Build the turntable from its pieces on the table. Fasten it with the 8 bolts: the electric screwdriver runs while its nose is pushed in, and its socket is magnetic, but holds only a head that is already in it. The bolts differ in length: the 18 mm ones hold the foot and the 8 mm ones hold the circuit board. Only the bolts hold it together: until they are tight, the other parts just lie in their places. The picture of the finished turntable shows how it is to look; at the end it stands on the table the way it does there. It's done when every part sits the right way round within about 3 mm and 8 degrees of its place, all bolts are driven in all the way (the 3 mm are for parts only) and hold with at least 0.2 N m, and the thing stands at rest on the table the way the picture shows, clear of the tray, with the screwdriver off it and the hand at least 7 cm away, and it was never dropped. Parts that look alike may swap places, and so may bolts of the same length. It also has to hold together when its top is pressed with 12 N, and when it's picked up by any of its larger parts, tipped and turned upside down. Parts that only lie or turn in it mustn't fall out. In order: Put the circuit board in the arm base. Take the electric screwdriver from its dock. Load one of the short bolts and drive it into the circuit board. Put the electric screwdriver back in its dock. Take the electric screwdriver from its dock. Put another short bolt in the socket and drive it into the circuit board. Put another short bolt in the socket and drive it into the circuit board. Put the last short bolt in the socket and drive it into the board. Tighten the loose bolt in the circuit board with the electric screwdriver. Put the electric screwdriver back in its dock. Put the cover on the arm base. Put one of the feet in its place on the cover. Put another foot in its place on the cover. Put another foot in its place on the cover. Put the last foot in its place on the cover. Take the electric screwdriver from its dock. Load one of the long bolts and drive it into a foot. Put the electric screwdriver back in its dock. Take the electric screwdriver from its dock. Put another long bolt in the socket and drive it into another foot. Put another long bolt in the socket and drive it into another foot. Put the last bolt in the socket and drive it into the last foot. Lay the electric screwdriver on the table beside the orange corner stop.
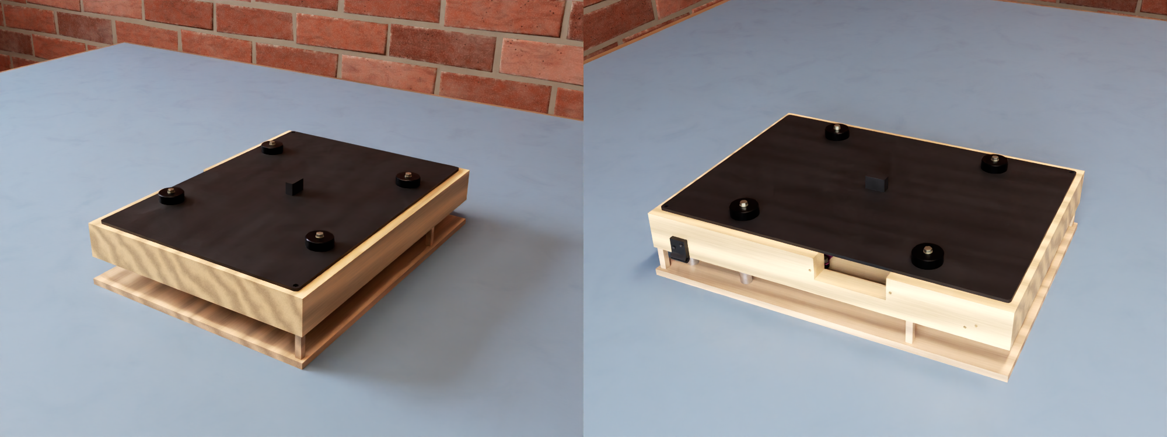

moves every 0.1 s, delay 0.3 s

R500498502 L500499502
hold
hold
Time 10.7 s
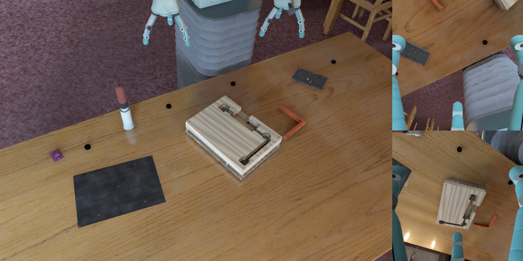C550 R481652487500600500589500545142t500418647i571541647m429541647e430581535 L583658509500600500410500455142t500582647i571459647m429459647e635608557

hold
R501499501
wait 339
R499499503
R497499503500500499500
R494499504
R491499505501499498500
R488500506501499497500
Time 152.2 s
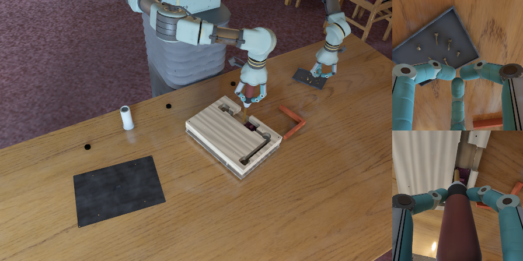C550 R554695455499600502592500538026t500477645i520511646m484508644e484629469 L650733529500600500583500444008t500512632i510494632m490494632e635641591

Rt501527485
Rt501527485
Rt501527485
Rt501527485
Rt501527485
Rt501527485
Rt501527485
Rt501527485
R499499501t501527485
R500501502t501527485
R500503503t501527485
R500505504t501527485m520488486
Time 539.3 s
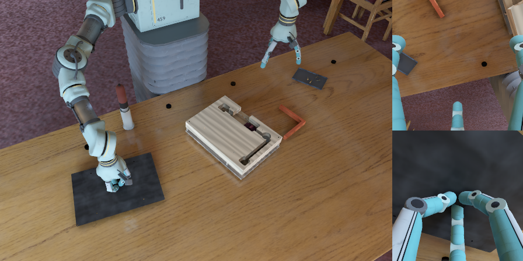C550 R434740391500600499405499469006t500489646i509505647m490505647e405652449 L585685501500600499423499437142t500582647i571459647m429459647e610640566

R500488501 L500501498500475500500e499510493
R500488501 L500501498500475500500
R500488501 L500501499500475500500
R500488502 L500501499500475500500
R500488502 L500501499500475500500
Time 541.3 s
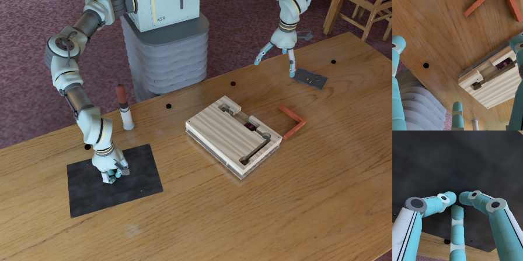C550 R435725391500600499405499469006t500489646i509506646m490506647e402643450 L585688496500600500554500416142t500582646i571459646m429459647e608649560

R500493502 L500501498500475500500e499500496
R500493502 L500501498500475499500
R500494502m511497495 L500500498500476499500
R500494502 L500501499500478500500
R500495502 L500500499499480500500e499501497
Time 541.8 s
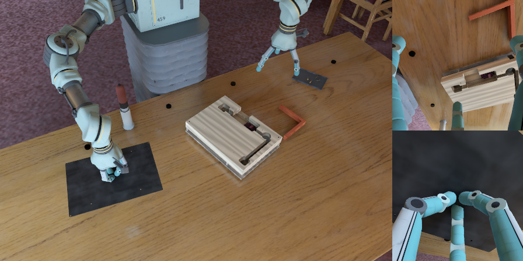C550 R434722390500600499405499469006t500489646i509506646m490506647e402641450 L585689494500600501580500439142t500582646i571459646m429459647e608650558

R500495502 L500500500499483500500
R500495502 L500500500500486500500
L499500501500490500500
R500496501 L499500500500493500500
hold
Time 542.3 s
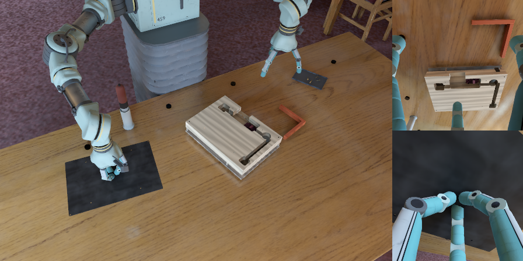C550 R434720391500600500405499469006t500489646i509506646m490506647e401640450 L586690493500600500594500466142t500582646i571459646m429459647e608650558

L499499501500498500500
hold
hold
hold
hold
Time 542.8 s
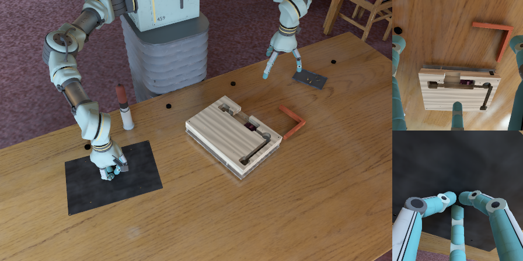C550 R434720391500600500405499469006t500489646i509506646m490506647e401640450 L585690493500600500597500476142t500582646i571459646m429459647e608650558

hold
hold
hold
Rt500502499
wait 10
Rm512498494
hold
hold
hold
hold
hold
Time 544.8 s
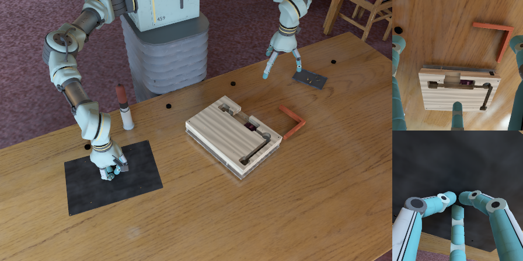C550 R434720391500600500405499469006t500489646i509506646m490506647e401640450 L585690493500600501597500476142t500582646i571459646m429459647e608650558

hold
hold
hold
hold
hold
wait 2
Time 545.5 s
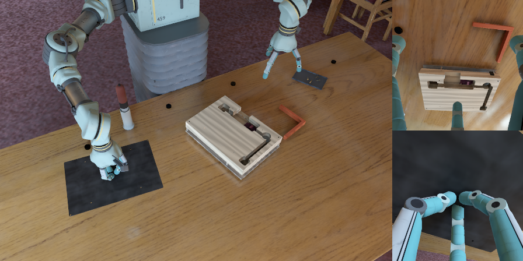C550 R434720391500600500405499469006t500489646i509506646m490506647e401640450 L585690493500600501597500476142t500582646i571459646m429459647e608650558

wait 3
R506498506500501500500
R515498511500504500500
R528497517500508500500m511497494
R538497521500512500500
R545497525500514500500
R548498527500515500500
R549497528500515500500m511497495
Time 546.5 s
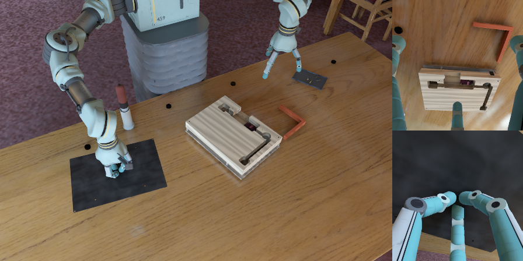C550 R440719393500600500404499474006t500489646i509506646m490506646e402639450 L585690493500600501597500476142t500582646i571459646m429459647e608650558

R548497527500515500500
R547497526500515500500
R546498526500515500500
R547499526501515500500
R547499527501514500500
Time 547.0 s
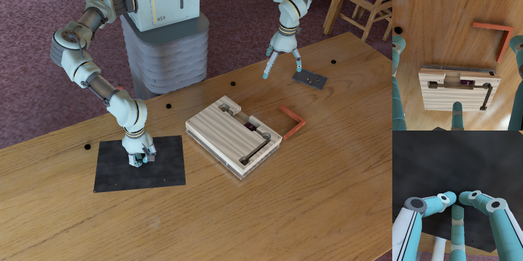C550 R459719404499600499400499494006t500489646i509506646m490506647e408637449 L585690493500600501597500476142t500582646i571459646m429459647e608650557

R547499527501515500500
R547498527500515500500
R548498527500515500500
R549498526500515500500
R548499525500514500500
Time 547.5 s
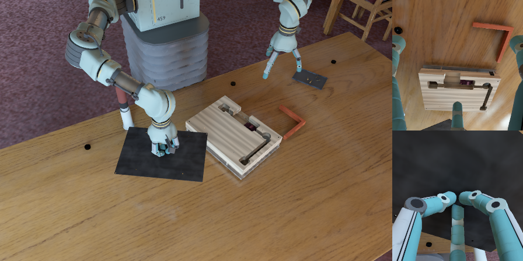C550 R478719414499600500401499515006t500489646i509506646m490506647e420637448 L586690493500600501597500476142t500582646i571459646m429459647e608650557

R548499524500515500500
R547498524500515500500
R546498525500515500500
R546498526500515500500
R546499527500514500500
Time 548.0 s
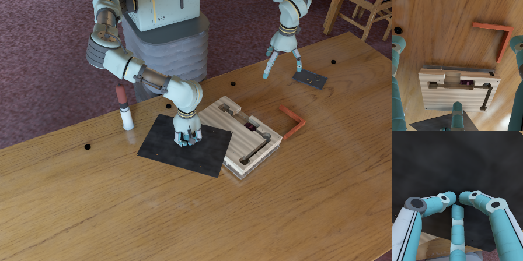C550 R498719424499600501406499535006t500489646i509506646m490506647e435638448 L586690493500600501597500476142t500582646i571459646m429459647e608650558

R546500527500515500500i489497494
R546500526500515500500
R546500525500515500500
R546499525500514500500
R545499525500514500500
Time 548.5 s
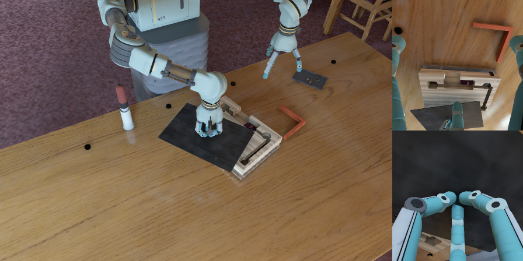C550 R517719434499600501416498554006t500489646i509506646m490506647e451639452 L586690493500600501597500476142t500582646i571459646m429459647e608650558

R544499525500514500500
R537503522500512499500
R528508517500509499500
R516513511
R507514506
